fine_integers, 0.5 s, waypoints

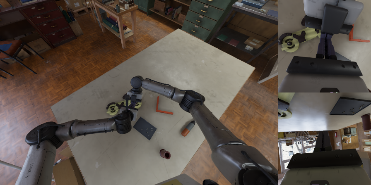R 441 -37 125, -61 36 -71, -50 -87 -1, 1. L 426 -28 155, 62 -35 -70, -50 -87 -1, 6. Base. Head -16 62. Camera 222 -17 733, 45 -13 -88, -27 -96 0
44139,-3659,12473,-26369,7043,10822,134,42648,-2820,15538,26442,-7076,11063,603,0,0,0,-2752,10823

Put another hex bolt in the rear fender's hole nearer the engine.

44110,-3759,12475,-26371,7033,10822,1712,42660,-2775,15568,26439,-7079,11065,3,8,4,1,-2756,10823
